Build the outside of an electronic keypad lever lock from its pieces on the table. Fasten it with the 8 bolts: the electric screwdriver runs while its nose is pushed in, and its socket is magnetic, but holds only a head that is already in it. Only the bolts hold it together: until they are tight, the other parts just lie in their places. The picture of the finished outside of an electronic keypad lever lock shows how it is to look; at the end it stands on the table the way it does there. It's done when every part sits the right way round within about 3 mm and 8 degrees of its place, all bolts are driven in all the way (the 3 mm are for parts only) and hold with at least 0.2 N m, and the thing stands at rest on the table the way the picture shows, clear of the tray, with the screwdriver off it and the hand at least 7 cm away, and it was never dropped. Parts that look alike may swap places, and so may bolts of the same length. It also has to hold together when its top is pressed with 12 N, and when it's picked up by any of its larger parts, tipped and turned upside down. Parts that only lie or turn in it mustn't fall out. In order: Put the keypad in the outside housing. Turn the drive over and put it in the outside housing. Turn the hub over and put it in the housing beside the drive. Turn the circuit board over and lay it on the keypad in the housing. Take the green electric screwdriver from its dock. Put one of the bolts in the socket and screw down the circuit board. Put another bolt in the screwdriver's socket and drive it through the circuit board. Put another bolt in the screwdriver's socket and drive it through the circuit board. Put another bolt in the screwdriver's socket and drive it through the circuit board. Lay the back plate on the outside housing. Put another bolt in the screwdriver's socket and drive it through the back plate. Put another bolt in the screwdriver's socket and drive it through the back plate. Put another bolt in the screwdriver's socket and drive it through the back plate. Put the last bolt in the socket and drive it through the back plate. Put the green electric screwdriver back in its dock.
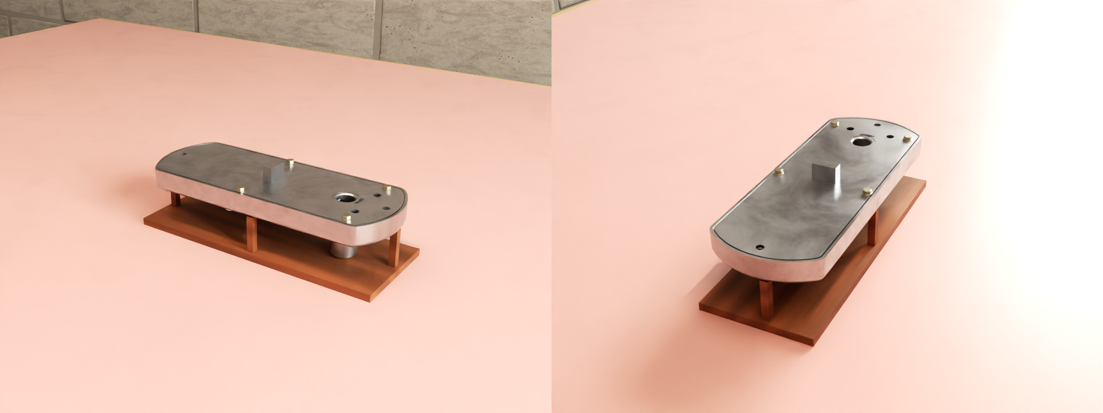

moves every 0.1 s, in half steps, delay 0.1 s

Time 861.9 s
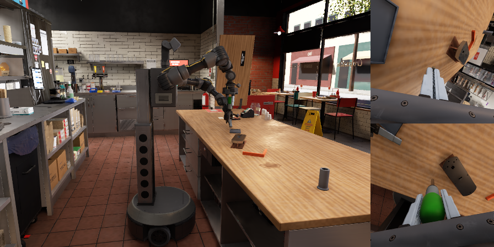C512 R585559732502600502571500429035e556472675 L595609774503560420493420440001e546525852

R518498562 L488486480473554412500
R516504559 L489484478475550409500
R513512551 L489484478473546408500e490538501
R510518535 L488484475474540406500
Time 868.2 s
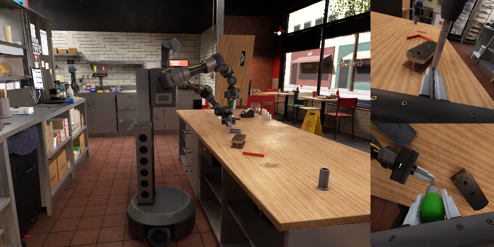C512 R591568750503600501571499429035e555482699 L590603749502523403400500498001e547542843

R499502497503504499500
R501502498502510501500
R501500498501518503500
R501500498500526500500
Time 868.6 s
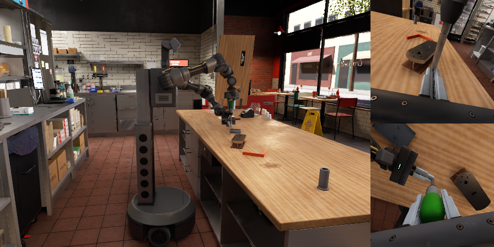C512 R591569750503600502567500426035e556482697 L590604749502523403400500498001e547542843

R499500497500534500500
R498498499500536500500 L498496499498500499500
R498500499500536500500
R500500500500536500500 L500498500
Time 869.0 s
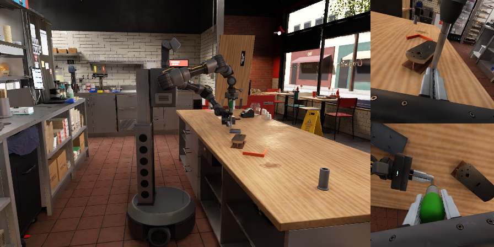C512 R591569749503600502549500413035e556484697 L590603749502523403400501498001e547542843

R500500500500536500500
R497500501500534500500e499500502
R497500501500534500500e496492503
R498500499500536500500
